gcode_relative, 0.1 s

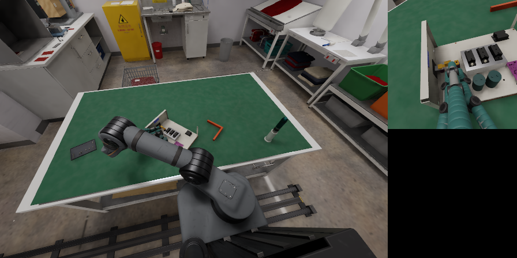R 567 277 80, 61 -64 -48, -46 -77 44, 9. Base. Camera 12 152 771, 58 -13 -80, -22 -98 0

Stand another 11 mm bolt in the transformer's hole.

G91 G1 X-0.4 Y0.7 Z-1.2 A-1.2 B-1.1 C0.3 S6.9
